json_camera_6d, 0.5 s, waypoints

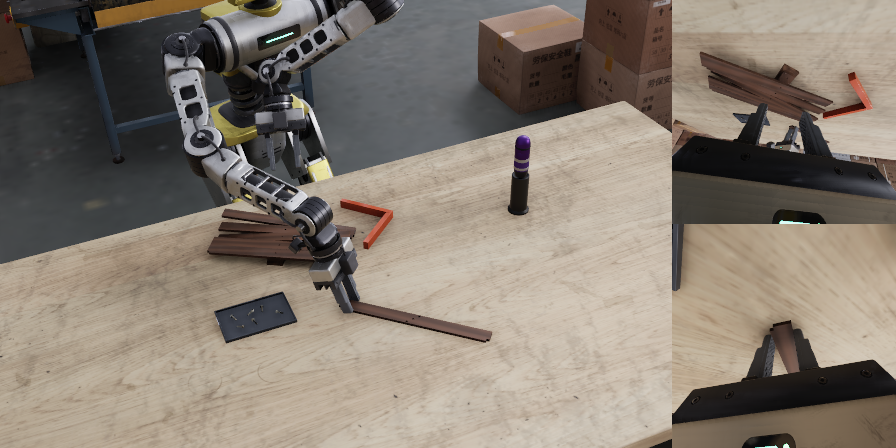R 29 156 1693, 35 82 46, 38 -57 73, 28. L -116 -138 1915, 11 99 2, 99 -12 5, 46. Base. Camera 1139, -7 -81 -59
{"right": {"position": [0.029, 0.156, 1.693], "rotation": [-0.855, 0.081, 0.512, 0.382, -0.569, 0.728], "gripper": 0.028}, "left": {"position": [-0.116, -0.138, 1.915], "rotation": [-0.048, -0.014, 0.999, 0.992, -0.116, 0.046], "gripper": 0.046}, "base": [0.000, 0.000, 0.000]}

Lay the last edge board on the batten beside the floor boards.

{"right": {"position": [0.026, 0.129, 1.673], "rotation": [-0.855, 0.081, 0.512, 0.382, -0.570, 0.728], "gripper": 0.015}, "left": {"position": [-0.116, -0.138, 1.915], "rotation": [-0.048, -0.014, 0.999, 0.992, -0.116, 0.046], "gripper": 0.046}, "base": [0.000, 0.000, 0.000]}
